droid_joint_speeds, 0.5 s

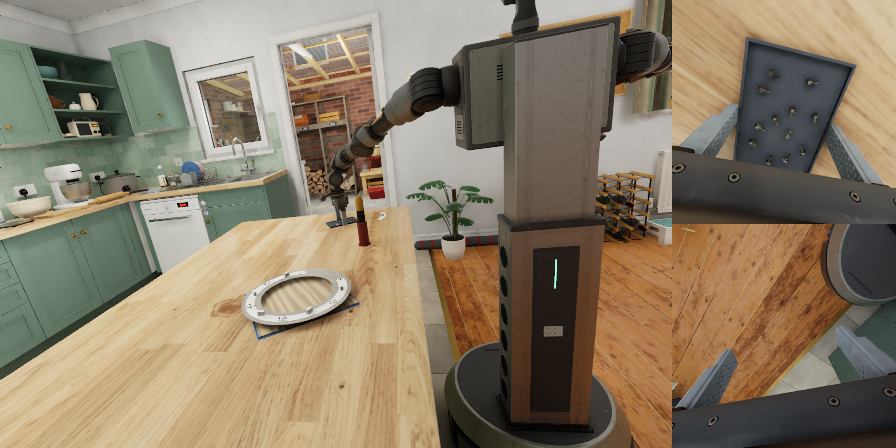R joints 91 47 -112 121 -71 -10 113, 421 -309 144, 0 0 -100, -76 65 0, 110. L joints 65 43 -110 16 -59 28 10, 495 665 13, 0 0 -100, 90 44 0, 96. Torso joints 788. Base. Camera -1013 365 440, 94 21 -28, 17 -97 -15

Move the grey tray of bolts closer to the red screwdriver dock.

[0.00, 0.00, 0.00, 0.00, 0.00, 0.00, 0.00, 0.00, 0.13, 0.37, 0.48, 0.71, -0.25, -0.62, -0.01, 0.22, -0.001, 0.000, 0.000, 0.000]
